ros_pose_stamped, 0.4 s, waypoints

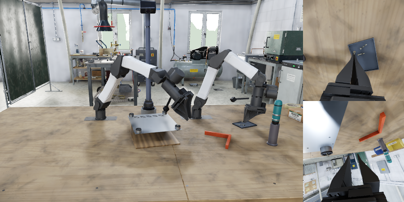R 405 174 124, 46 62 -63, -73 68 13, 23. L 235 534 40, 11 -10 -99, -98 15 -12, 1. Camera 1451 -45 502, -96 4 -27, 4 100 0
right_pose: {position: {x: 0.4050, y: 0.1743, z: 0.1244}, orientation: {x: -0.335, y: 0.839, z: 0.223, w: 0.365}}
right_gripper: {position: 0.0228}
left_pose: {position: {x: 0.2351, y: 0.5345, z: 0.0401}, orientation: {x: -0.649, y: 0.757, z: -0.072, w: 0.008}}
left_gripper: {position: 0.0015}

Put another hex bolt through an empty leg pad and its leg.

right_pose: {position: {x: 0.3284, y: 0.2507, z: 0.1243}, orientation: {x: -0.244, y: 0.799, z: 0.394, w: 0.384}}
left_pose: {position: {x: 0.3117, y: 0.3970, z: 0.0610}, orientation: {x: -0.663, y: 0.704, z: -0.250, w: -0.057}}
left_gripper: {position: 0.0001}
